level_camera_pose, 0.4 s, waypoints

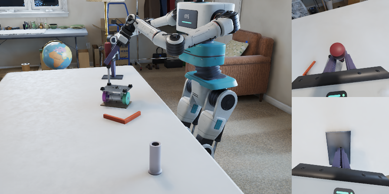R -234 557 1973, 0 100 0, 20 0 98, 3. L -212 344 1502, -58 81 -8, -13 0 99, 30. Base. Camera 572, 0 34 94, 100 0 0
R441639743500600500520500598003 L447586626442581492487500599030 B500500500

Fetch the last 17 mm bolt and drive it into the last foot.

R442634742501600499524501597004 L447586626443582492487500599000
